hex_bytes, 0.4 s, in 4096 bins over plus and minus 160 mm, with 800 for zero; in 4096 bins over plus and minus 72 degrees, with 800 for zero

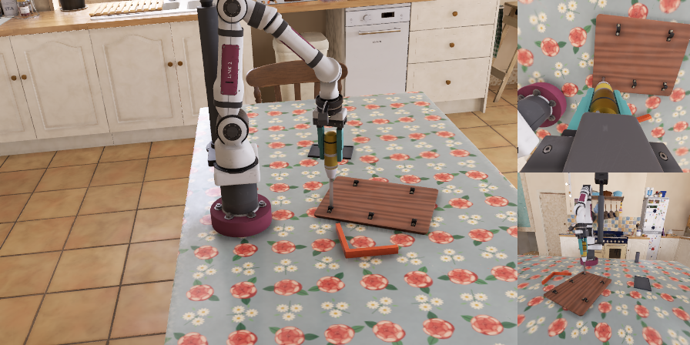R 154 644 1328, 3 100 8, 92 0 -39, 36. Camera 819, -3 46 89, 100 7 0

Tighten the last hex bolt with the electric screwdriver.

7EE808853800800800ABB
